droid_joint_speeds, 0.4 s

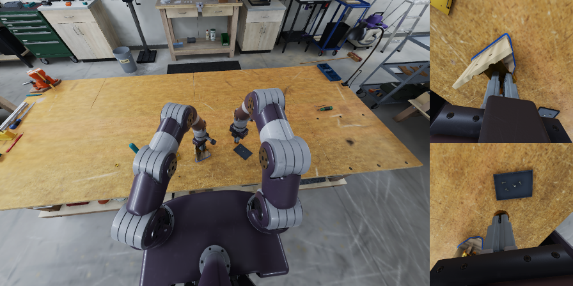R joints 0 36 36 77 -3 30 -129, 492 -194 156, 2 -3 -100, -75 -67 0, 3. L joints -21 64 8 80 0 28 63, 497 26 90, 0 0 -100, 68 -73 0, 11. Torso joints 785. Base. Camera 13 -8 888, 54 -5 -84, -10 -99 0

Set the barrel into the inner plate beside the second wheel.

[0.00, 0.00, 0.00, 0.00, 0.00, 0.00, 0.00, 1.00, 0.00, 0.01, 0.00, -0.01, 0.00, 0.01, 0.00, 0.96, 0.000, 0.000, 0.000, 0.000]
